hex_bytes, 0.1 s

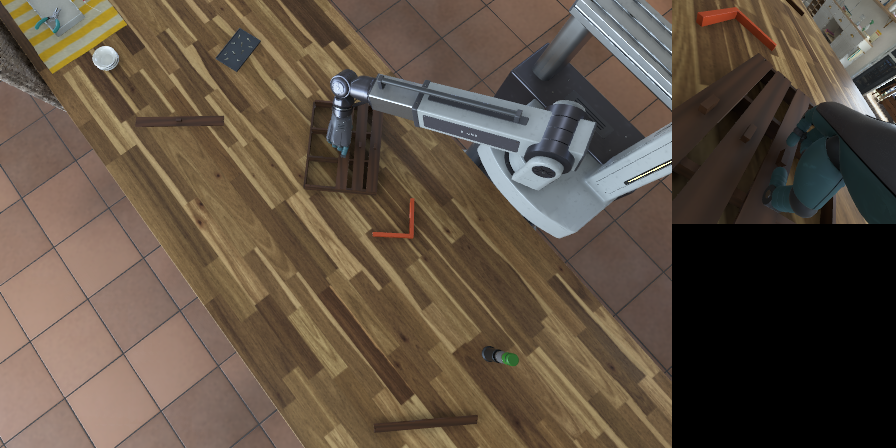R 4 1391 564, -1 100 2, -12 2 -99, 12, tips 17 26 104, 17 73 106, 7 33 77, -8 29 69, -17 31 60. Base. Camera 1434, -2 98 21, 100 2 0

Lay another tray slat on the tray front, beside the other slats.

8067F379A800800800DD48048128008017D77FE80081683A7FD80583C7FA818857800800800
